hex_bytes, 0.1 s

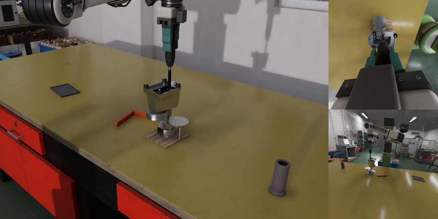R 24 243 997, 0 100 0, -48 0 -88, 33. Base. Camera 1346, 1 43 90, 100 -2 0

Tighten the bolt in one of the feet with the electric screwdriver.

800800800800800800FF8800800800
